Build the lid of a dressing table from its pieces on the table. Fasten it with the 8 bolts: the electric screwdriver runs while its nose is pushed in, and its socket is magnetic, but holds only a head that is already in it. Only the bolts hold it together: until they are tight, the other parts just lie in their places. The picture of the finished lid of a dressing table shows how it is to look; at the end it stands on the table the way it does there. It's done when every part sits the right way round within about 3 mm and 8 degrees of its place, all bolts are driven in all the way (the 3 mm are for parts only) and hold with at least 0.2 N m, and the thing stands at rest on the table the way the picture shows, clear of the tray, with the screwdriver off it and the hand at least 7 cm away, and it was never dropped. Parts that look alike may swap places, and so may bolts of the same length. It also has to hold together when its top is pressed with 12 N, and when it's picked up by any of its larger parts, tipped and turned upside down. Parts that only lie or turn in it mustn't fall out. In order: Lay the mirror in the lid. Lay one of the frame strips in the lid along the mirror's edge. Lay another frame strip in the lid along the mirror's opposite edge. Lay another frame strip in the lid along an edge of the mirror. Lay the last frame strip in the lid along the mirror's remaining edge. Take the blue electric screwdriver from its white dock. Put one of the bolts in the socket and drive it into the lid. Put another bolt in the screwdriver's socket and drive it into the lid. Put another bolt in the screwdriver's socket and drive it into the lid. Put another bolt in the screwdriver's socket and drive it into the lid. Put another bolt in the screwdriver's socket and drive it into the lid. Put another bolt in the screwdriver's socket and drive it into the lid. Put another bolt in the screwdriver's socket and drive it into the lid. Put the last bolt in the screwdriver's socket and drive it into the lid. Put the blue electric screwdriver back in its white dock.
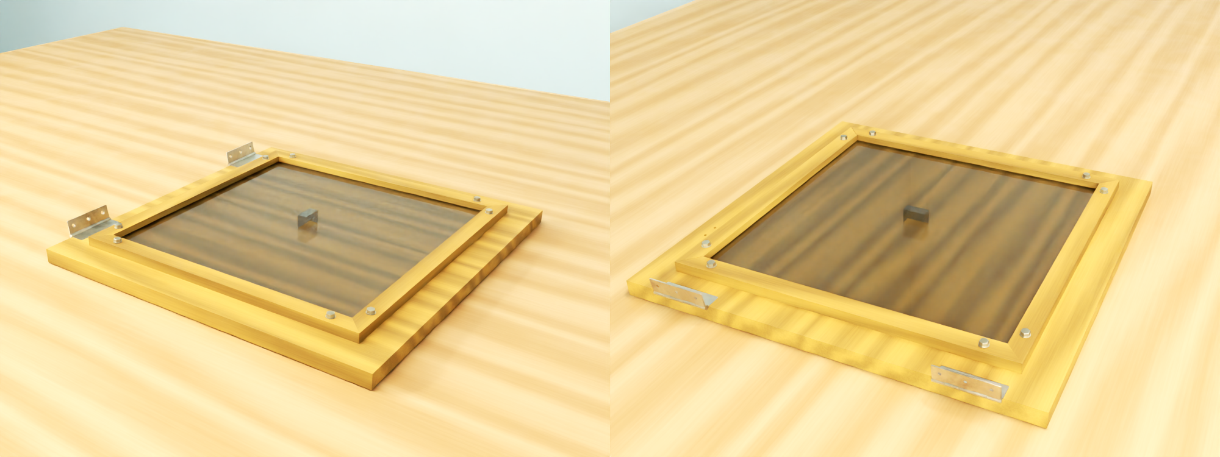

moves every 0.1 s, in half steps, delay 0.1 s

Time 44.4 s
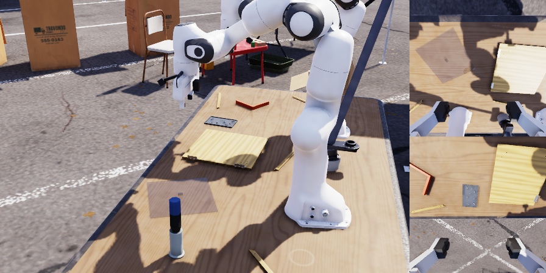C525 R531634758499600499472499404080e649560746 L486649643500600501527500596080e582560583

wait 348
R501500502500500500460 L499502498500500500460
R502504510500496500460 L500508491499498498500
R504508524500490500460 L499518478501494497500
R509518546499480498463 L499532461500488496500
R517526565499470498500 L496546445499482492500
R526534580501462497500 L494560431500478489500
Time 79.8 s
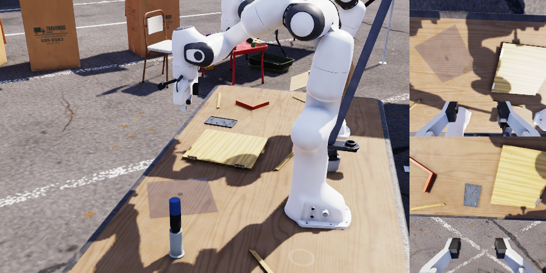C525 R532636765500600499483499402035e648560748 L485654637502600501521499598041e581560583

R535532590501458497500 L492568421500476489500
R549534588500456496500 L494570420500474489500
R559532581501454497500 L495572424499474487500
R569528573501454497500 L494568422500476489500
R574524570501456497500 L495566419500476489500
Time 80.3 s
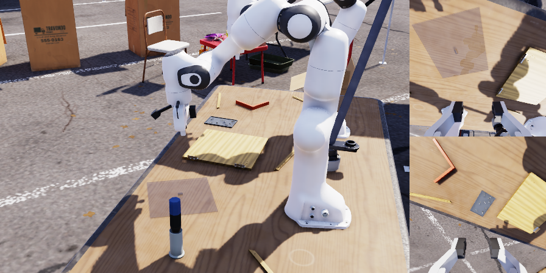C525 R544645787502600500523500403032e653560750 L484672617513599502499498600040e574561582

R577524567503458497500 L496558425499478492500
R581526565503458497500 L499550437499482492500
R581526567503456497500 L499532457499486494500
R582526569503456497500 L499518472498492496500
R582526569504458498500 L499506487
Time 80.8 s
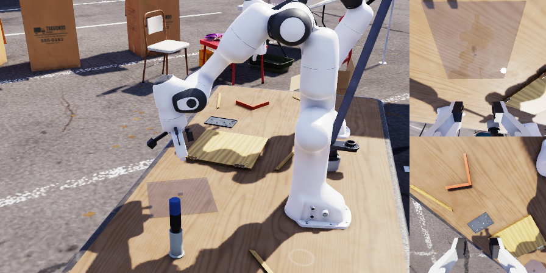C525 R565652804504600503560501420032e665563750 L483684601520598505482499598040e567563582

R582526569504458498500
R583526566503458497500 L500500500500500500500
R583526566505458496500
R581524567506458498500 L500500500
R580522568504456498500
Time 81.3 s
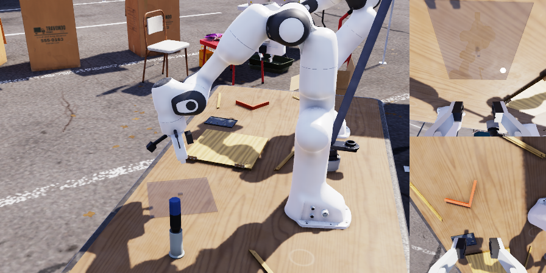C525 R586659822503600508587501450032e673567749 L483685600520598504481500598040e566563582

R582522569504456498500
R583524566506458498500
R583526566506458498500
R583532564504456498500
R582548554504456500500
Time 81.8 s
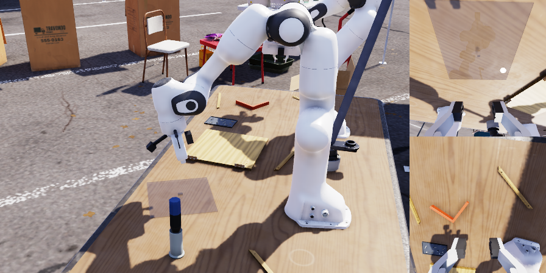C525 R608666840500599512599501489032e678569750 L483685600520598504482500598040e566563582

R579564536506456499500
R571578517506456499500
R565584504504456500500
R561592495504458500500
R559592494504460500500e483498555
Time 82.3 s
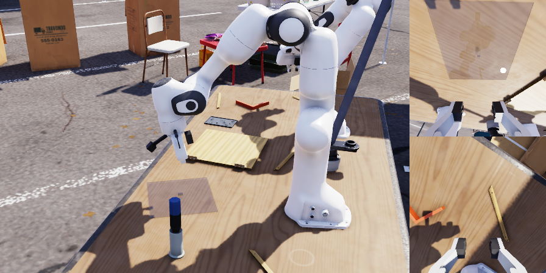C525 R627684846494599514595502531032e677569757 L483685600520598504482500598040e566563582

R551582497504464500500
R546566502504470500500
R533544501502478499500
R520528502502488499500
R508512503
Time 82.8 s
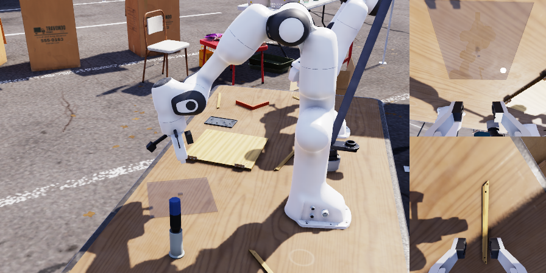C525 R638702845489598514583501556032e678571769 L483685600520598504482500598040e566563582

hold
R500500500500500500500
hold
hold
R500498500
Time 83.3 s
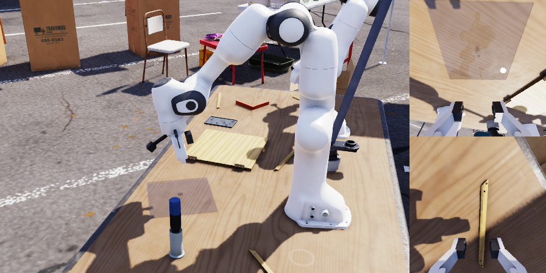C525 R639703846489598515582500557032e678571770 L483685600520598504481500598040e566563582

hold
hold
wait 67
R500502500500500500496 L500502500500500500484
R503508497497500499500 L500510500499500503500
R509518492494502496500 L498526501499500507500
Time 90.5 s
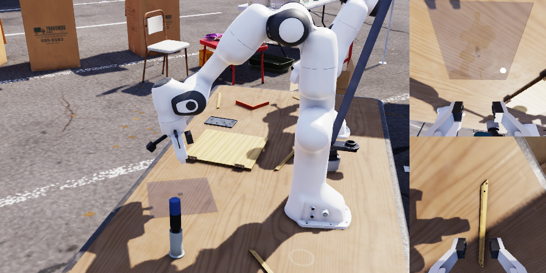C525 R639703845490598514582501557028e678572770 L483686600519598504481500598029e566563582

R518532486490502491500 L496552502498500512500
R525544483484502489500 L493576503497500514500
R529552481483504490500 L491590504496502517500
R527554482484504489500 L491592504495502519500
R518548486490502491500e513524536 L492584501495502519500
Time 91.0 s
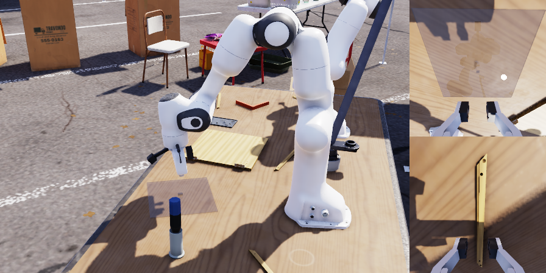C525 R645715841498600502584501555028e682576778 L481704601507600501482501598024e554568586

R509538492 L494574501498502516500
R503530497497500499500 L497564497
R502526499 L499558498500500504500
R500520500 L500544500
R500514500 L501532502
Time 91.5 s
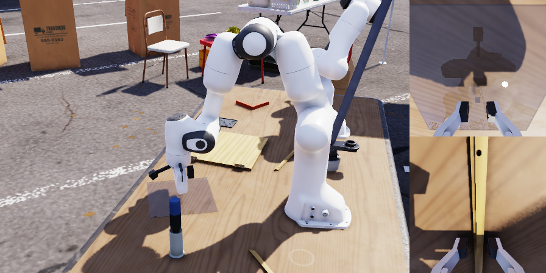C525 R646723840499600499584501555028e685582784 L480720601501600499483501599024e542576591

L498518501
L500512500
R500500500
hold
hold
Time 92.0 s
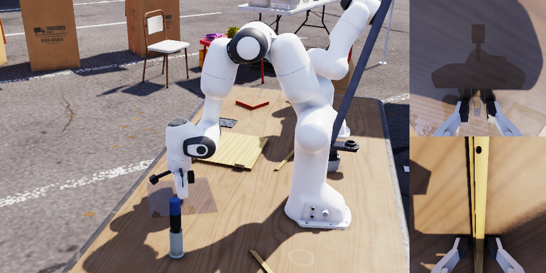C525 R646724840500600499584501555028e686583784 L480723601500600499483501599024e540578591

L500500500500500500476
hold
hold
hold
hold
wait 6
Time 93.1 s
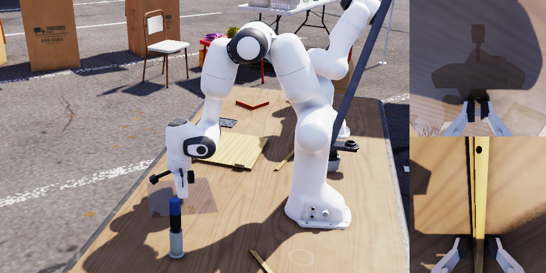C525 R646724840499600499584501555028e686583784 L480723601500600499483500599008e540578591

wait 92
L500496500
L500486500
L499472503
L501448506
R502502499500500500484 L506434513500502500500
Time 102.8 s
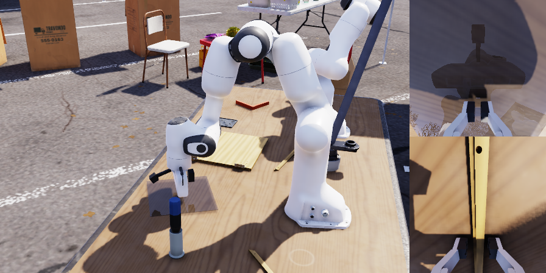C525 R646724840499600499584501555028e686583784 L480720601500600499483501599008e544575590

L514426531501506502500
R500500500 L525428548500510500500
L532428564500514500500
L536434572502514499500
L541448585502514499500
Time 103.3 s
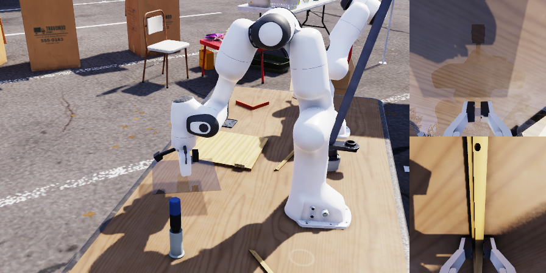C525 R646724840499600499584501555014e686583784 L486702612499600500491500600008e561565588

L544466592502516499500
L549484597499516498500
L552494595499514498500
L552496595500514500500
L550492596503516501500
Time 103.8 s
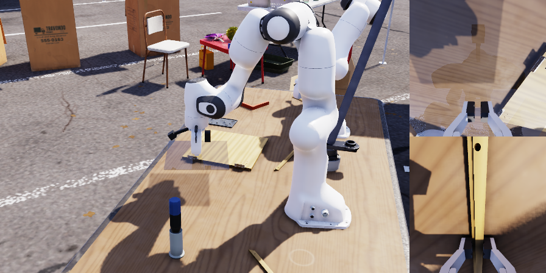C525 R646724840500600499584501555014e686583784 L498696636500600500503500600008e568564592

L550492596502516499500
L550494596502514499500
L551496598500514500500
L547496599500514500500
L546498596500516500500
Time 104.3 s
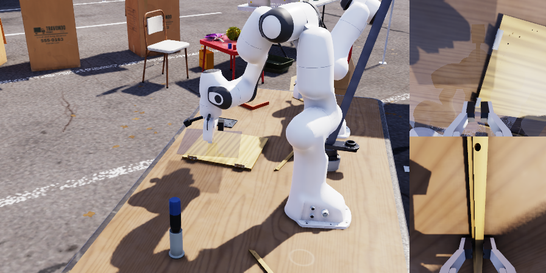C525 R646724840500600499584501555014e686583784 L511695662500600500516500599008e568566599

L544498592502514499500
L546496591502514499500
L547496589502514499500
L542492582502514499500
L536492572502510499500
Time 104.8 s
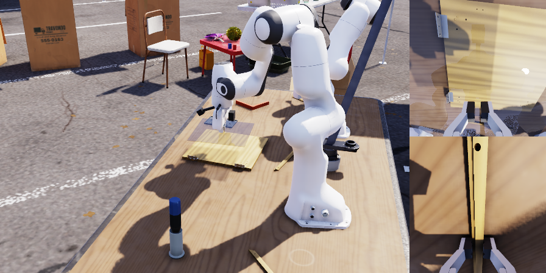C525 R646724840500600499584501555014e686583784 L523695686500600500529500596008e567569608

L522494551500508500500
L513498529
L505500511
hold
L500498500
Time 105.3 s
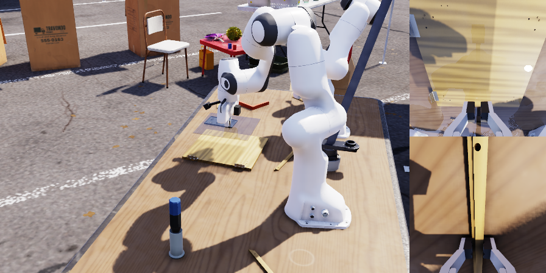C525 R646724840500600499584501555014e686583784 L527694695500600500533500594008e566571611

hold
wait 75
L500506500
L501516502
L501536502500502500500
L498552501
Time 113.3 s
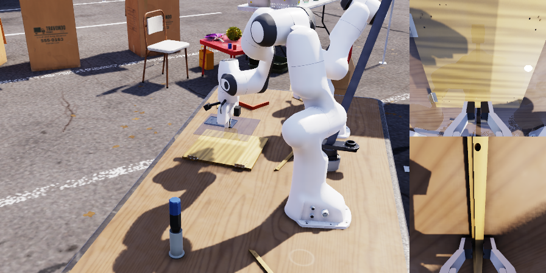C525 R646724840499600499584501555014e686583784 L527697696500600500533500594008e564573613

L497564499
L498564501501500502500
L499558503
L498548505
L497536503
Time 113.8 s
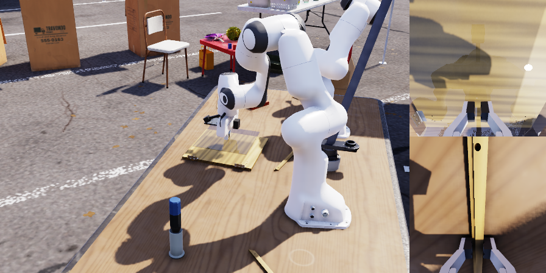C525 R646724840500600499584501555014e686583784 L527713696500600500534500594008e558581622

L500530500
L503522501
L501514502
L500506500
L500502500
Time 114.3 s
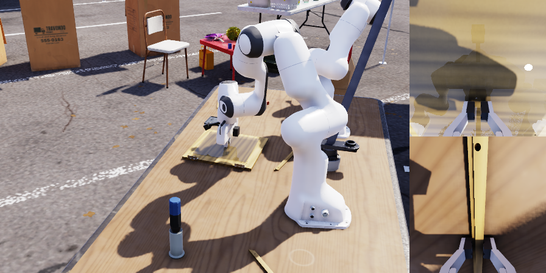C525 R646724840500600499584501555014e686583784 L527719696500600500534500594008e557584625

L501502502
L499502503
hold
L500502500
hold
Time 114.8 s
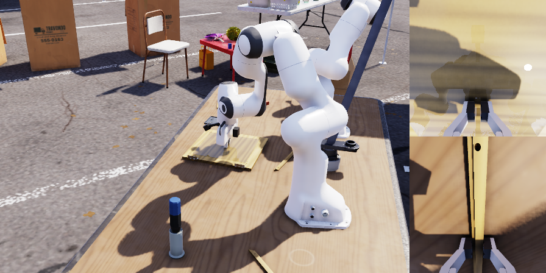C525 R646724840499600499584501555014e686583784 L527720697500600500534500594008e557584625

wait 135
L500500500500502500517
R500492500 L500504500
R500480500
R496462502500502500500
R490444502502506499500
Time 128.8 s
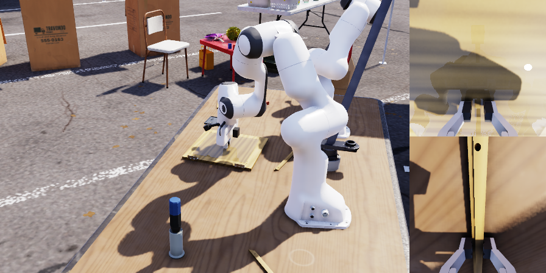C525 R646721840499600499584501555014e684580781 L527720696500600500535500594025e556585625

R475434507502516499500e439444461 L500492500
R456432510502528499500 L500478500498500501507
R437432514503540501500 L500458500499496498500
R424434516503548501500 L499440498499494494500
R415434515504552500500 L493430490501484482500
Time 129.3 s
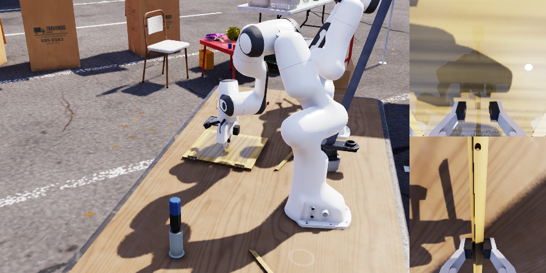C525 R636704842500600501594500533014e667567772 L527715696500600500533500594032e558580621

R411432510504554500500 L491430480502470469500
R408434499504554500500 L485430471502456455500
R410442483504556500500 L485428470504450448500
R412452464504558500500 L482428469504448444500
R416460447504558500500 L482430469506448443500
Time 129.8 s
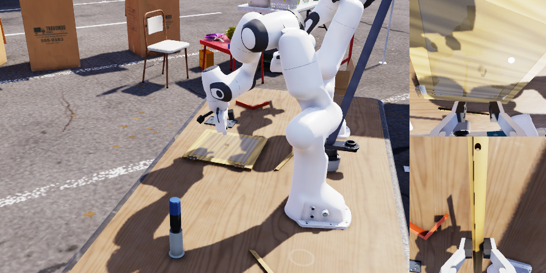C525 R612688841502600505598499481014e662564763 L524697690532595508499492600032e557573607

R421470434504556498500 L479428468510448443500
R423480424504552498500 L479426468515448445500
R424486420503550497500 L478424468521448447500
R422488421503550497500 L478426468526448449500
R423488418503550497500 L478426468533448451500
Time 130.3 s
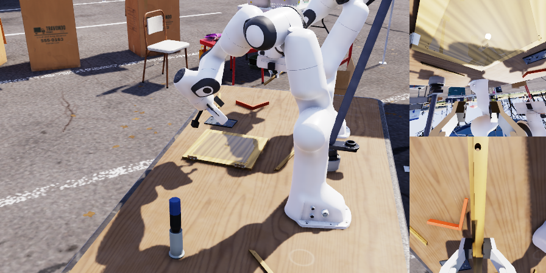C525 R592681823507600506576499436014e661562757 L519678682560568542450491586032e558568596

R426486414502550499500 L480426469537448455500
R428486416502550499500 L478426468541448458500
R427486418500550496500 L475424467542448460500
R426486421500550491500 L475430467541450465500
R429484422500550489500 L477436473538456468500
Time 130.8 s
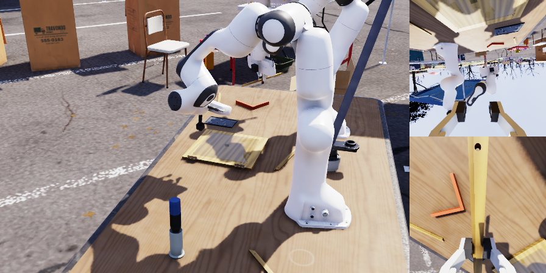C525 R573678801513599504538499407014e653561755 L513659674547525585414493550032e567563587

R429486422497550484500 L483452486530466474500
R424486420494550481500 L491466504522476482500
R422488416491548475500 L500480520513486490500
R426488414490548472500 L506492524507494495500
R430488415487548466500 L504498520
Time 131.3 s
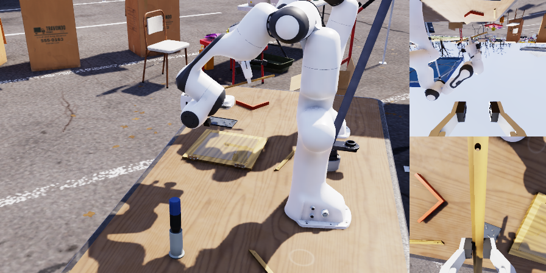C525 R554674780529595491491493401014e633560755 L511649674527501596404500527032e571562586

R428486416487548464500
R427486416485546465500
R427486418485546465500
R429488422485548465500
R428488420483548466500
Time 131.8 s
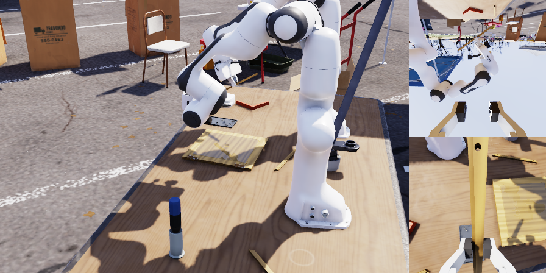C525 R536671757547580464448493415014e608566754 L511649675527500596404500527032e570562587

R428488420479548468500
R427486418476550471500
R426488419472550475500
R426486419469550479500e457528497
R437486420467550484500
